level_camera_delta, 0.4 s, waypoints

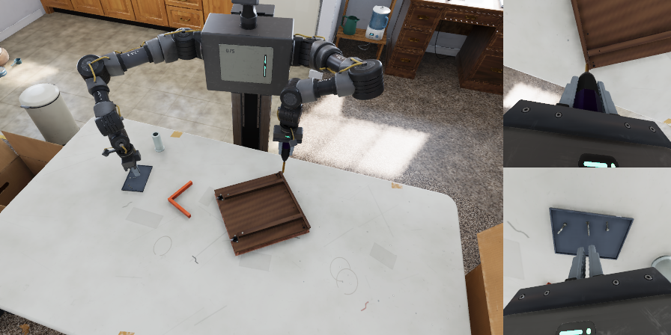R -495 1118 917, 9 100 -2, -24 4 97, 8. L 148 966 906, 0 100 0, -99 0 11, 33. Base. Camera 1166, 1 76 65, 100 -1 0

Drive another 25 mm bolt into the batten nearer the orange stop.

R479513502503517510501 L499499501500500500467 B500500500
